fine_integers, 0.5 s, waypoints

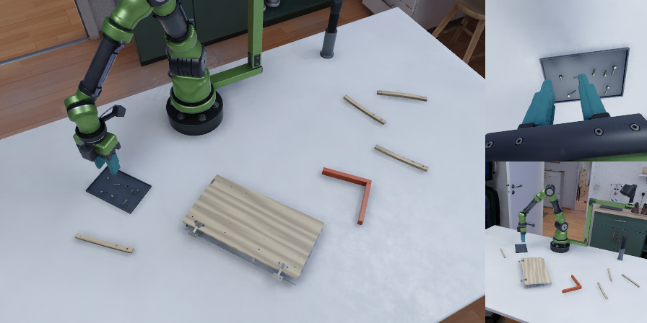R 119 -293 66, 0 0 -100, 78 63 1, 35. Camera 854 -260 967, -53 26 -81, 45 90 0
11910,-29307,6630,13521,28347,82,3540

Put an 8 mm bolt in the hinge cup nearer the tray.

10865,-29710,3450,13253,28467,82,2978
